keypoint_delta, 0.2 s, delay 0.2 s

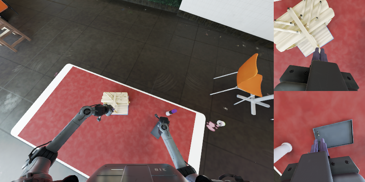R 256 1001 11, 16 98 -14, -66 0 -75, 10. L -225 851 149, 22 95 22, 71 0 -71, 6. Base. Head 0 69. Camera 1049, 0 93 36, 100 0 0

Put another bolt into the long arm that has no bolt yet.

R498510499503501505497501498 L499506501496499504504499496 B500500500 E501500
